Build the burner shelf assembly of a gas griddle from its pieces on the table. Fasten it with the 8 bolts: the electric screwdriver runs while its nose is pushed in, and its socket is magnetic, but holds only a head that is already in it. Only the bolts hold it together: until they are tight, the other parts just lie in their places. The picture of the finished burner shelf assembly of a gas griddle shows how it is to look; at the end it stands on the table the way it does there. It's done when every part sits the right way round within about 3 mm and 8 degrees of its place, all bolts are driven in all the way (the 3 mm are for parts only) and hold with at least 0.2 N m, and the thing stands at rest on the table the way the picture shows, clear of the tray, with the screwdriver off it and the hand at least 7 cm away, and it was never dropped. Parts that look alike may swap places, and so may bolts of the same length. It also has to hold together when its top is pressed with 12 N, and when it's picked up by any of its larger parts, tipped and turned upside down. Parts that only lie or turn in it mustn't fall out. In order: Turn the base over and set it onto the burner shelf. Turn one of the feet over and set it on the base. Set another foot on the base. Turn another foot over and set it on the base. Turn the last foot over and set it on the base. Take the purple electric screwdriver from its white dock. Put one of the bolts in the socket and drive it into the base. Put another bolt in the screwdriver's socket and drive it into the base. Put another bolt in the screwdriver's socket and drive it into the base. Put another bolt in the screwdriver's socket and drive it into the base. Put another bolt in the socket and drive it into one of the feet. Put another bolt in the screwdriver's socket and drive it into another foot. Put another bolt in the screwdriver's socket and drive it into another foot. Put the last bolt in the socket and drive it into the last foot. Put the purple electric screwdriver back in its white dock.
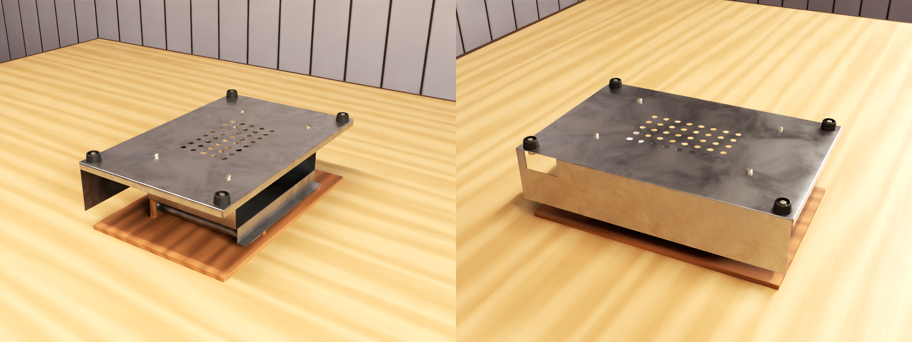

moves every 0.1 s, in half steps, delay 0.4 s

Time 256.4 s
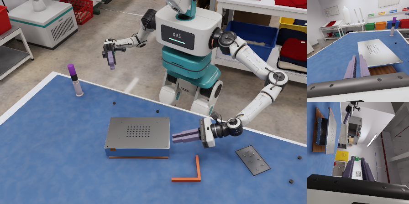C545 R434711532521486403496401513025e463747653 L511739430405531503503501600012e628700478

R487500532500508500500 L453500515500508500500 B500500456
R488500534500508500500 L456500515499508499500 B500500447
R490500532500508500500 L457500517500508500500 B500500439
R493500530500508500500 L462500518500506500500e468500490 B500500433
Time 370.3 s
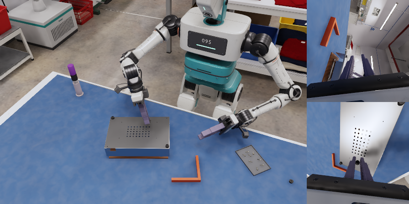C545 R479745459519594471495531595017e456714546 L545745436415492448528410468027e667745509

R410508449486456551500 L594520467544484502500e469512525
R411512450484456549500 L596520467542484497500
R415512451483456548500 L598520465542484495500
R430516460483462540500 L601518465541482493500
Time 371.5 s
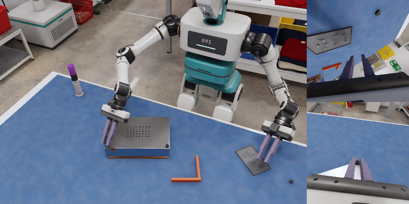C545 R432751433467571438412500547016e451709550 L611758410451556433562468428027e661751522

L560526475531466500500
L534530486518478499500
L514528494507492499500
L501518499
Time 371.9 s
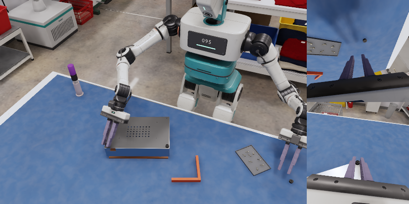C545 R432753433467571438412500547016e452710550 L632763400471578445583492444027e664744503

L499508501500500500500
hold
hold
hold
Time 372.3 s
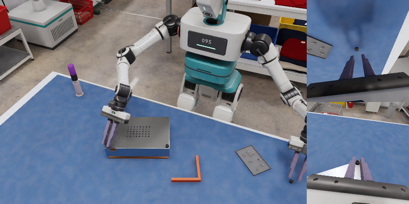C545 R433753433467571438412500547016e452710550 L641769396479586454591500459027e663741496

hold
hold
hold
hold
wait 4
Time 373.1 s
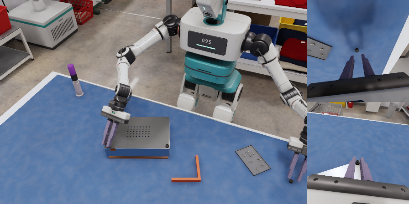C545 R433753433467571438412500547016e452710550 L640770396479586454591500459027e663741496

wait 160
L500504500
R499504501 L499514499
R500506503 L497524500
R500506503 L497530500
R500504500 L499528501
R500506500 L500522500
R501506499500500500515 L500514500500500500486
R501504499500500500510 L500506500
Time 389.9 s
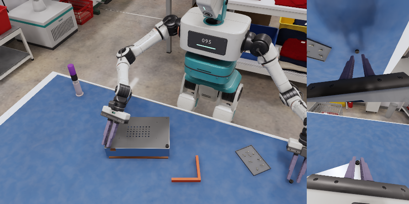C545 R432754433467571438412500547016e452710551 L640773396479586454591500459027e663742497

hold
hold
hold
hold
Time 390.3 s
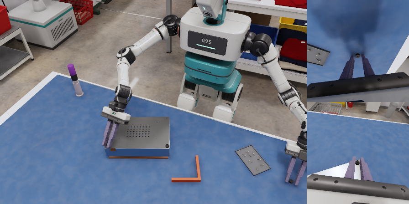C545 R433755433467571438412500547016e452711551 L640778396479586454591500459027e662743498

R501496501 L500496500
R503484503 L499482501500500500495
R508472506500500497500 L493466504501498504500
R521464510499500493500 L476458518507494518500
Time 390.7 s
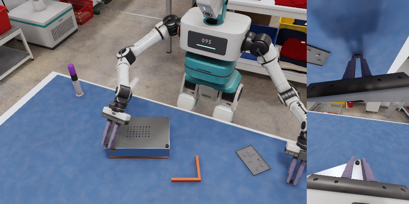C545 R433755433467571438412500547026e452711551 L640778396479586454591500459017e662743498

R541462516497500486500 L453456535514490531500
R565464520496500479500 L429460553521486544500
R580466524496498473500 L413462566529486552500
R585466526495498472500 L406462567534490554500
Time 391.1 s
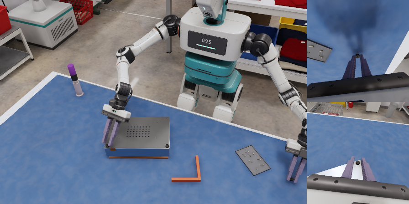C545 R434751434468571438412502547026e451710551 L639773397477586455592503460017e662742497

R583466527495500472500e494508517 L405462563539492551500e487506496
R585464529496498470500 L406464559544496547500e514490494
R585462532496498470500 L411466557546498541500e526482492
R583466530496498470500 L411468555551500534500e518480482
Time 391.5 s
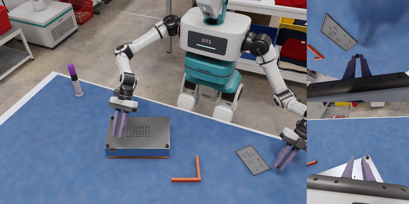C545 R449742439480573435413518546026e449708555 L622764409452581465587540473017e657746498

R582468526496498470500 L406466550555502527500e509476469
R580468524495500472500 L402462546561502522500e488476453
R583466525495500472500 L399460543564502516500e478476446
R586466525496498470500 L399460540568500509500
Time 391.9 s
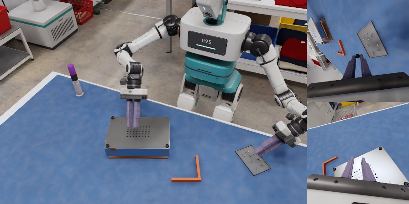C545 R468734446497573432419538545026e447709559 L602756422428569488569572496017e658745497

R588464523495498469500 L401460539572496505500
R585462526493498470500 L398460542574494503500
R586460530495498472500 L399460546575490502500
R586460530495498472500 L406458548574488503500
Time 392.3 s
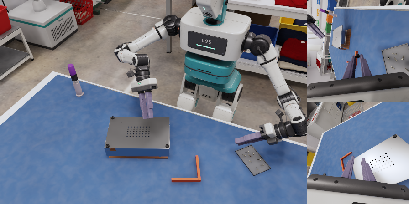C545 R486727452512570429429556543026e447711561 L580748432419556518559575530017e656740487

R583468527496498473500 L413456546571484506500
R575484522496498479500 L418456553568482506500
R561498513497498486500 L419456558566482507500
R544508504499498493500 L420456559568480509500
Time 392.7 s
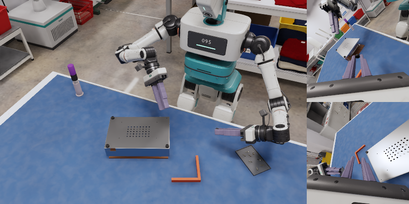C545 R505718458528562427443572540026e448714561 L558739442416537541555547569017e642741479

R527512499 L430458555564480507500
R511508497 L447466544552482505500
L466478531537486503500
R500500500 L484490515518494502500
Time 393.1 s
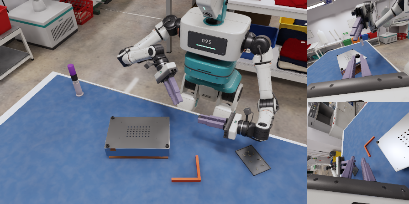C545 R520715463537556426454580537026e451717559 L539729454410510541542507590017e633749486

hold
L500500500
L500500500500500500500
hold
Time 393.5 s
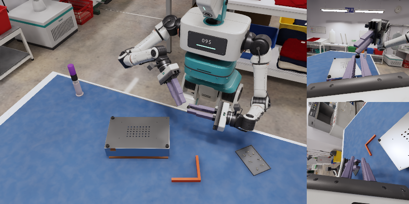C545 R522717462537555426454581537026e452719558 L529723463405494531531477592017e630756500

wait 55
R503502497
R509506494
R513510493
R516512493
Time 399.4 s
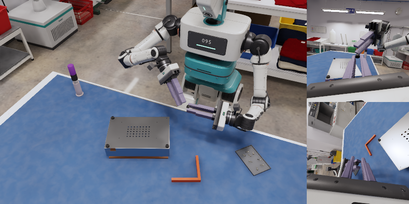C545 R522716462537556426454581537026e452719557 L529722463405493531531476592017e629757500

R517512494
R514510497
R511506497
R509502497
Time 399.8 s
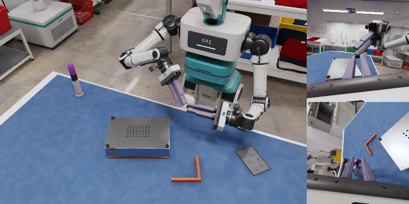C545 R524718461537556426454581537026e453720556 L529722463405493531531476592017e629757500

R503502497
hold
R500500500
R500500500500500500487
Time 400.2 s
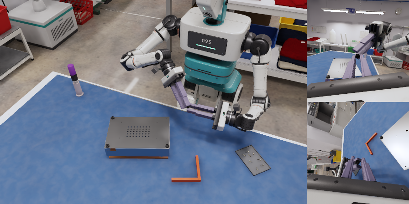C545 R527720460537556426454581537026e455721554 L529722463405494531531476592017e629757500

hold
hold
hold
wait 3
R500500500500500500495
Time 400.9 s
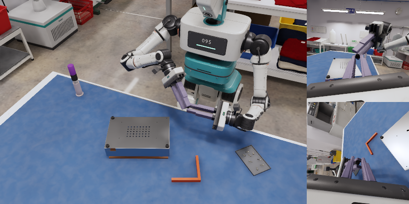C545 R528720460537556426454581537021e455721554 L529722463405493531531476592017e629757500

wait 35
L500500500500500500515
L500500500500500500510
hold
hold
hold
R493496501 L507506499
R482492504499500501500 L518516499499500499500
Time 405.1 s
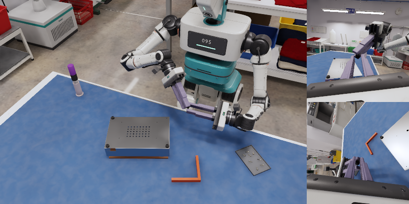C545 R528720460537556426454581537016e455721554 L529722463405493531531476592030e629757500

R470502513497492514500 L535528490496502490500
R465520524496482530500 L550536479492502480500
R463542528494474545500 L564546468485504465500
R464560530494468557500 L574554464478506452482
